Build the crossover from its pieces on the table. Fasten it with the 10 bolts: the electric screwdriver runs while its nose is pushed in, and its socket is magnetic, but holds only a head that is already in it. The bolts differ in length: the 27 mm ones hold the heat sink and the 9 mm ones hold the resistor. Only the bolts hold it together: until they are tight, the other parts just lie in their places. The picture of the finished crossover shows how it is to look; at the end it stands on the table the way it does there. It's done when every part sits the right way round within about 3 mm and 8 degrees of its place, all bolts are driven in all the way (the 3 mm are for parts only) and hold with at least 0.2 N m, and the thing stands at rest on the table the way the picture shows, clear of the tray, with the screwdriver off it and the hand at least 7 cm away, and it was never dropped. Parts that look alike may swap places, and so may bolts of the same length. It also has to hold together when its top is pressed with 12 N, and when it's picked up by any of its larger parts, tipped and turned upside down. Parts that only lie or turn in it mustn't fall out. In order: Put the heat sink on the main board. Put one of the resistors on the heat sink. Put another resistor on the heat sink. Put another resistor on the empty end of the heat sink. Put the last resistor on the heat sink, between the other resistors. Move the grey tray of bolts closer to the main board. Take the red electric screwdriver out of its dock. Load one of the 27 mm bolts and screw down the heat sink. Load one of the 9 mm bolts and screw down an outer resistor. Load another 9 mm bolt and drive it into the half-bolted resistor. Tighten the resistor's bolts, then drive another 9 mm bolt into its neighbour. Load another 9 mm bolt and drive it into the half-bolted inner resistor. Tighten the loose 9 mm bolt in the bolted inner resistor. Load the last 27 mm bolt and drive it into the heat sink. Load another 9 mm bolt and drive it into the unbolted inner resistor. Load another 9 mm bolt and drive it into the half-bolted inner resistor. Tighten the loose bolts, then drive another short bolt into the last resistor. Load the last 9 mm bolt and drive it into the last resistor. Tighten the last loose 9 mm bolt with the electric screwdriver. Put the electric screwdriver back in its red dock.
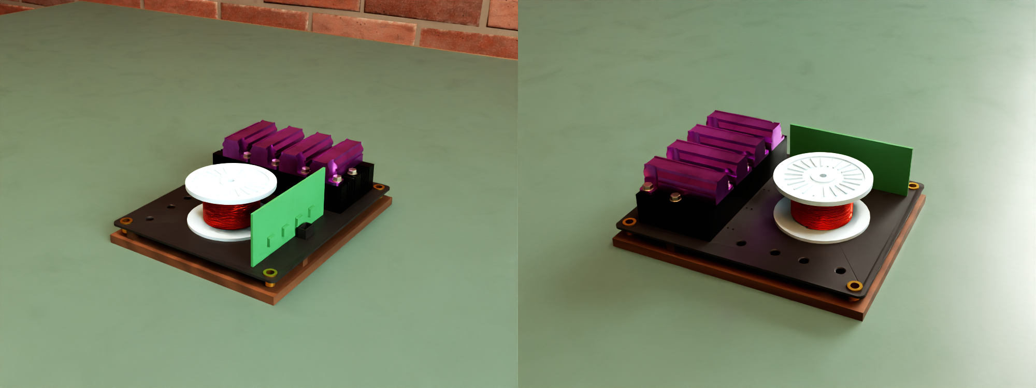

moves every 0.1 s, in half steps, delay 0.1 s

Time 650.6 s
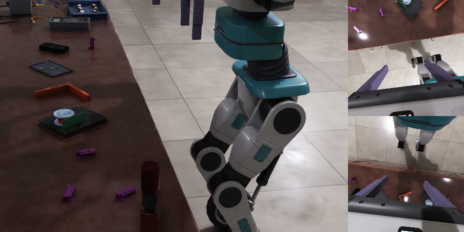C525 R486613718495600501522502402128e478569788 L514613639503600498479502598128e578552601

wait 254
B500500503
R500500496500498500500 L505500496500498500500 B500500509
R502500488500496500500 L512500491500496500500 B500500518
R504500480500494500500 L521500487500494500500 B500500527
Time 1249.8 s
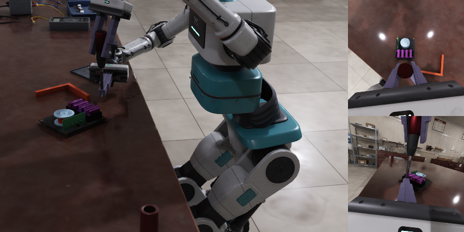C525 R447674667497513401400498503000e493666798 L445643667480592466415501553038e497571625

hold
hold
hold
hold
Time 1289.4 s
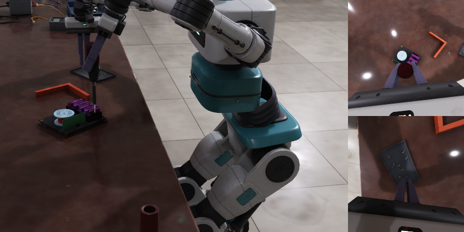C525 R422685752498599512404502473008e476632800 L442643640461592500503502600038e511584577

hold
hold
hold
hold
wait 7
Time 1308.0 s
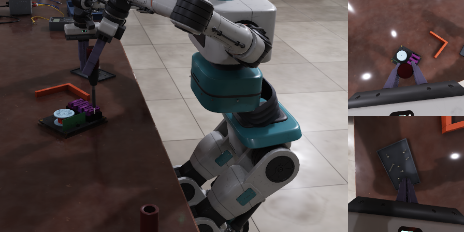C525 R422690752498599512405502468002e477633800 L441646640460592500503501600038e510585576

hold
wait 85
R500502500 L500500500
R500494500 L500504500
R499478497498498499500 L500508500
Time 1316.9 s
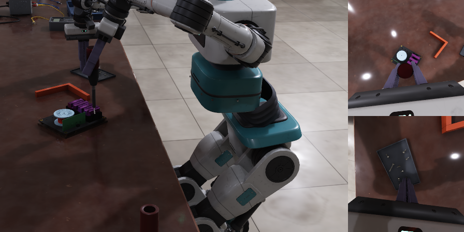C525 R422690752498599512405502468002e477633800 L441646640460592500503501600038e510585576

R499456486495498497500 L501510498
R500446466491498495500 L501514498
R503448433486498492500 L501516498
R504456406482496490500e464478462 L500516500
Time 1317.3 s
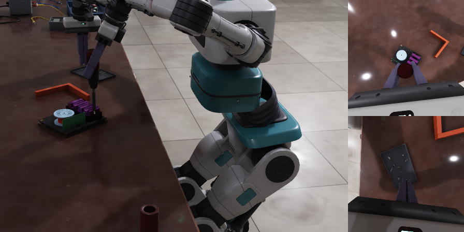C525 R422681747501600507406503466002e472631796 L441649640460592500503501600038e510587575

R504468393480496491500 L500518500e499506502
R502474389480496491500 L500520500
R500478388480496491500
R499482390480498491500
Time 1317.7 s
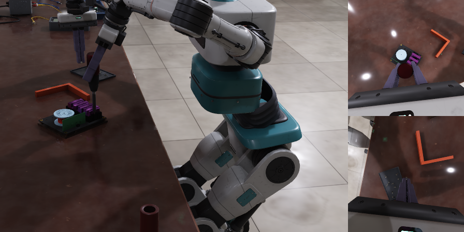C525 R423674726507600494407505463002e466628788 L442650640460592500503501600038e510587576

R501484391479498493500
R502486389479496493500 L498516499
R502490389479496493500
R501492391481496494500
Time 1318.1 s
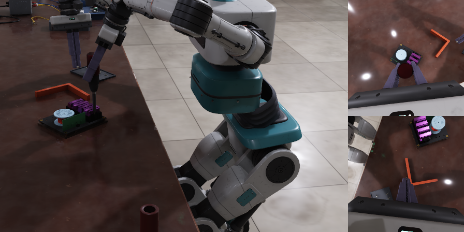C525 R423670701514597479408505460002e459629774 L442650640460592500503501600038e510587576

R501492391481496494500 L500516500
R502494389479498493500
R499498390479498493500
R499500390481498494500 L498516499
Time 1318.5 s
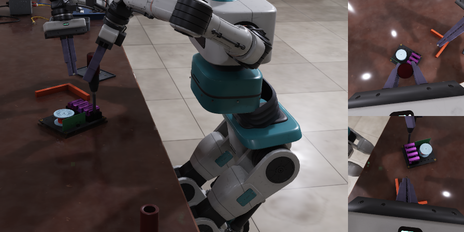C525 R424667674522591464410504456002e454631755 L442650640460592500503502600038e510587576

R500502388481498494500
R502504389478498495500
R503510395478498495500
R505520404482498495500 L498516499
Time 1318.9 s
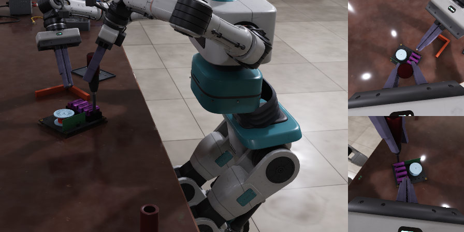C525 R425667652527584453411503454002e454632742 L442651640460592500503502600038e510587576

R508534427486498497500
R511540451491500500500
R507534474
R505524487
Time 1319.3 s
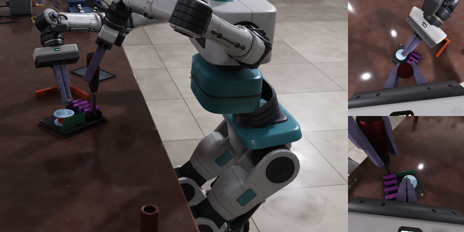C525 R427673636530578445412500452002e456636731 L441651640460592500503501600038e510587576

R501516494 L500516500
R501512498
R499510502
R499510502
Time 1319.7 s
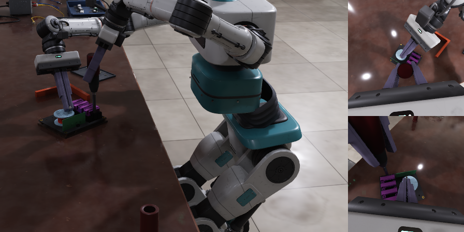C525 R428676634530578444412500453002e457638731 L442651640460592500503502600038e510587576

R499510502501500498500
hold
L498516499
hold
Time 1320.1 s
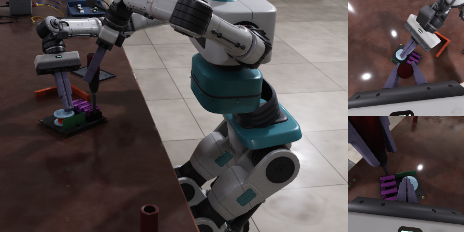C525 R428676634530577444412500453002e457639731 L442651640460591500503502600038e510587576

L498516499
hold
L498516499
hold
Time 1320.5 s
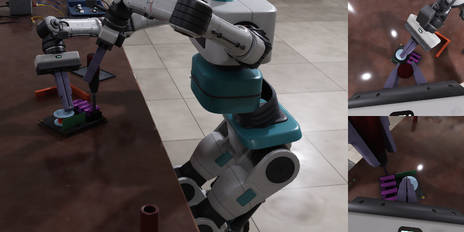C525 R428676634530577444412500453002e457639731 L442651640460592500503502600038e510588576

L498516499
hold
hold
L499516497
